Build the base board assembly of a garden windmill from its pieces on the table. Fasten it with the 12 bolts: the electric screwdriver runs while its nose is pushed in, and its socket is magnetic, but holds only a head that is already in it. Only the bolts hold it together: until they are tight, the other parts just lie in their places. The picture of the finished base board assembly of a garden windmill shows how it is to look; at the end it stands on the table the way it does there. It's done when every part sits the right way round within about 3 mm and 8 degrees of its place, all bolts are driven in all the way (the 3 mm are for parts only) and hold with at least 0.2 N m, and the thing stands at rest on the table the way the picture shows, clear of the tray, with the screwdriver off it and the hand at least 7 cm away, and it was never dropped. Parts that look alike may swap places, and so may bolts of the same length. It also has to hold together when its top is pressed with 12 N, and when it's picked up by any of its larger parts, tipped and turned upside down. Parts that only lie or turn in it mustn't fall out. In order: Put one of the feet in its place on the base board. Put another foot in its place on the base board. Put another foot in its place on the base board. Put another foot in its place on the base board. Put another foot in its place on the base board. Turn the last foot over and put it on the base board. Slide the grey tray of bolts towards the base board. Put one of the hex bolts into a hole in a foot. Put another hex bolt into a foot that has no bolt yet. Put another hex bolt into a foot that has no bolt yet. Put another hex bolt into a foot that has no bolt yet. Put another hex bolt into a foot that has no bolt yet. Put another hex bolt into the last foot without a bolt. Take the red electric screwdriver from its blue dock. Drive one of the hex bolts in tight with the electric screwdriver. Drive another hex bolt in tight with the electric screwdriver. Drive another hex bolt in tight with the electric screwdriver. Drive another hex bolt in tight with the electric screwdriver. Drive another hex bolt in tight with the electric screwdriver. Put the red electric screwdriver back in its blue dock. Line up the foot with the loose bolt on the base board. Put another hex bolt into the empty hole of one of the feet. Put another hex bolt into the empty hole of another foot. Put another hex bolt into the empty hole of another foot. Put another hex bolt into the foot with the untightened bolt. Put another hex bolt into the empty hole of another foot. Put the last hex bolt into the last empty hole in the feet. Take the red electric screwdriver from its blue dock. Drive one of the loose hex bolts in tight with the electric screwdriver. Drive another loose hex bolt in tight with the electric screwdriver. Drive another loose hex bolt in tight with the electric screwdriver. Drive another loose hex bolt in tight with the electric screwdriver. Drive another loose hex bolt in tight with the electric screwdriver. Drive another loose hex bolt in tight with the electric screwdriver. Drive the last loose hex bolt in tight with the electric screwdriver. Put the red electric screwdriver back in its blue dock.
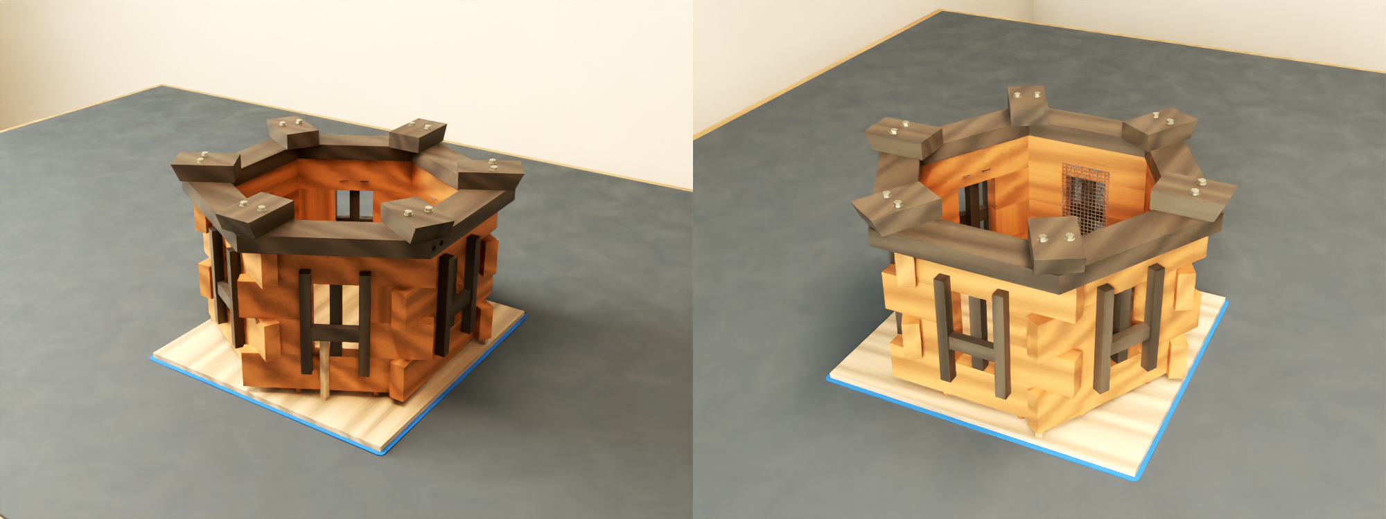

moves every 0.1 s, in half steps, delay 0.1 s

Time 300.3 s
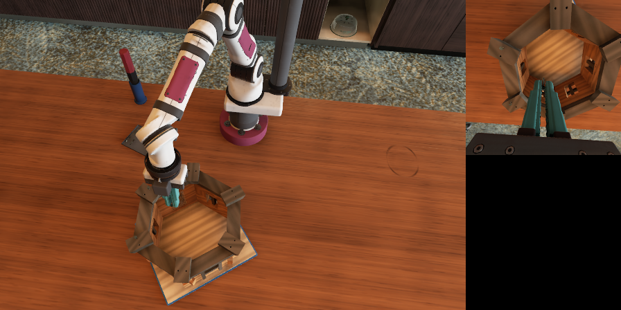C558 R466679321497599488599501484006

R536496387463496503500
R531502390462496502500
R524508401463496501500
R516516422469498501500
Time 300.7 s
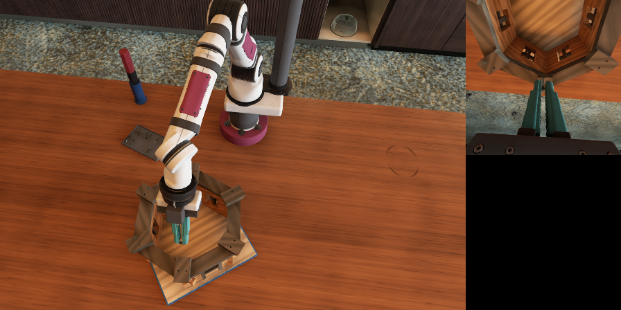C558 R473678299495593464599500487006

R509518447476500500500
R503520470483500499500
R501518489
R500516497
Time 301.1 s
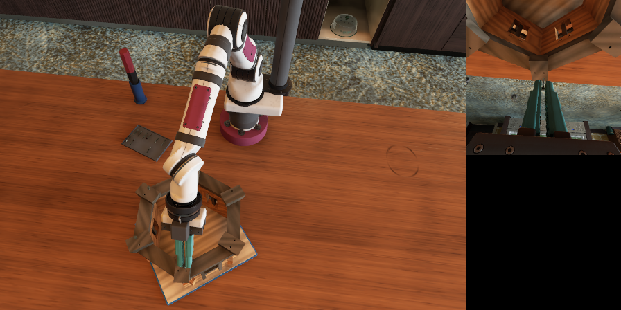C558 R474681289495587450599498487006

R499510499
hold
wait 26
R500502500
hold
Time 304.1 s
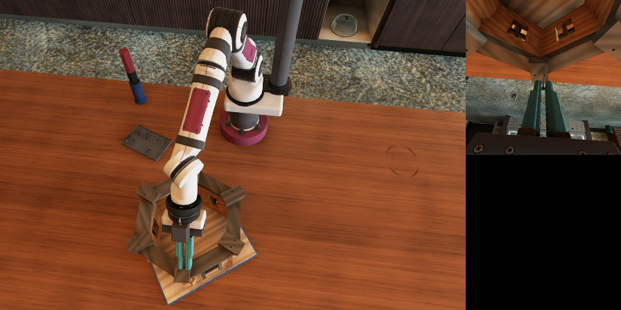C558 R474683289495586450599498487006

R501504499
hold
R500504500
hold
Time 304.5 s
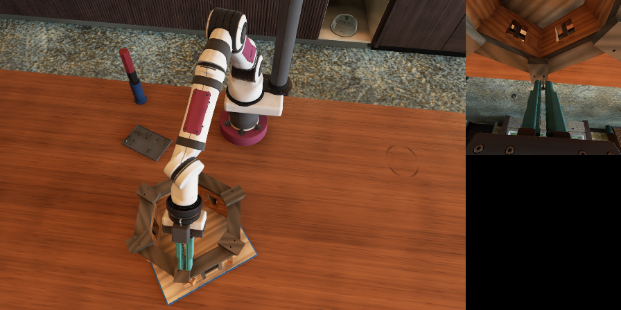C558 R474684289495586450599498487006

R501502501
R501502501
R500504500
hold
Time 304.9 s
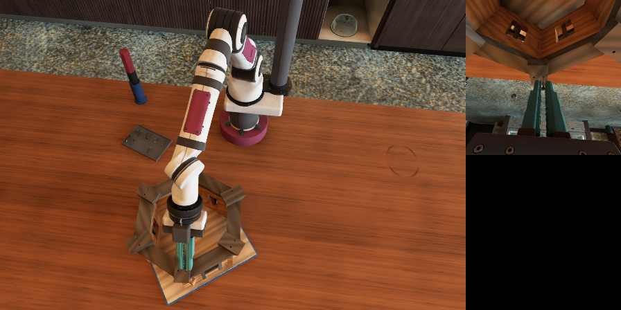C558 R474684289495586450599498487006

R500502500
R500502500
hold
hold
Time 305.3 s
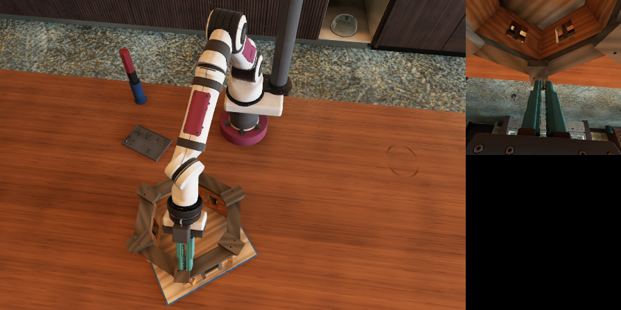C558 R474685289495586450599498487006

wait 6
R500504500
R500508500
R500512500
R500510500
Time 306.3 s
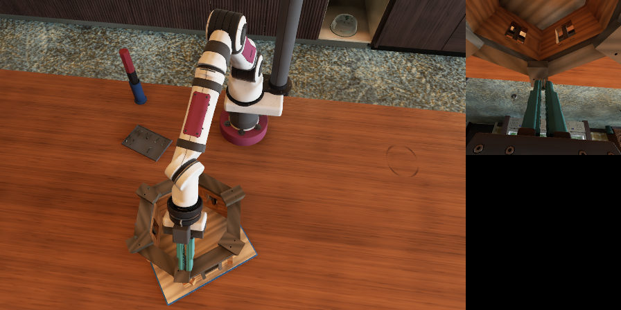C558 R474686289495586450599498487006

R500508500
R500506500500500500515
R500504500500500500506
hold
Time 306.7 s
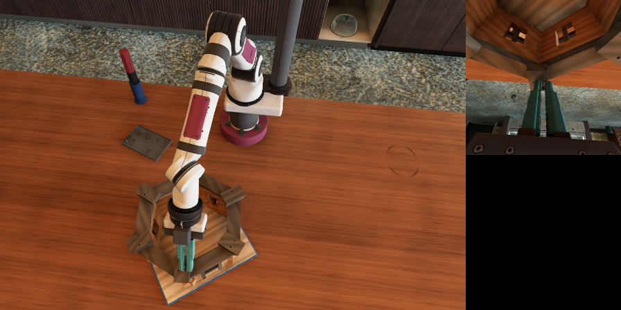C558 R474688289495586450599498487006

hold
hold
hold
hold
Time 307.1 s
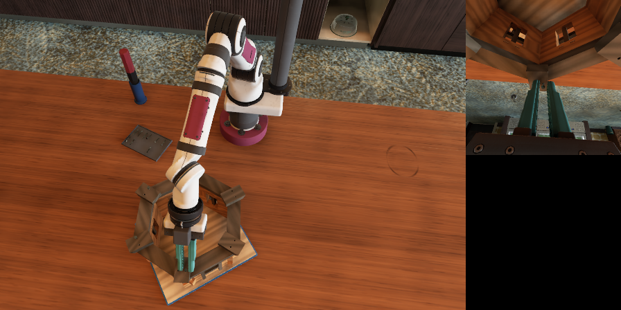C558 R474688289495586450599498487012

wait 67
R500488500
R500472503503500500500
R496464525511500501500
R494466553523502501500
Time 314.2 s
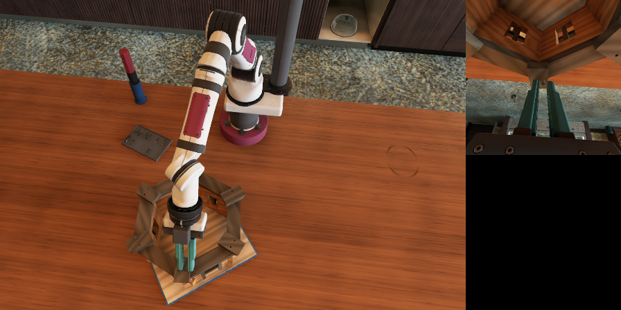C558 R474685289495587451599498487012

R487476581531504499500
R481486599536504498500
R477496609537504497500
R471502609537504497500
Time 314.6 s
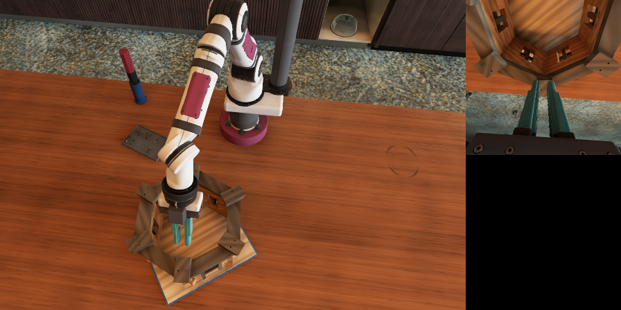C558 R472680304495594468599500485012

R465508608537504497500
R463512605537504497500
R460518605537506494500
R458522604537506494500
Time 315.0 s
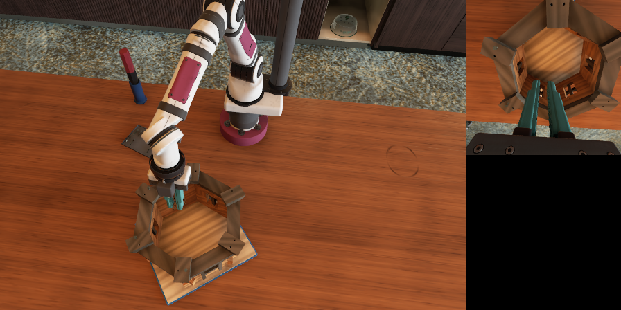C558 R465682326497600491598501483012

R457528599536508492500
R457530597536508492500
R455534594536508492500
R452538591536506492500
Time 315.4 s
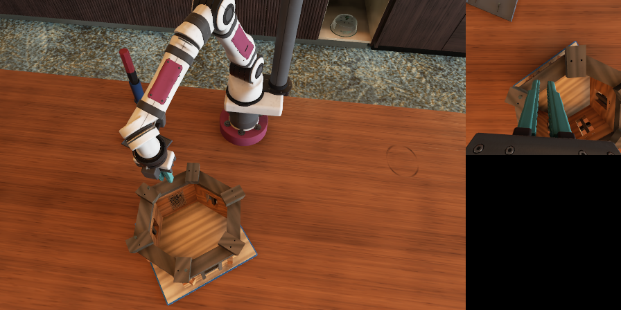C558 R455688349504598518597500477012

R452542588535508491500
R455546585533508492500
R458552583533508492500
R461556580533510489500
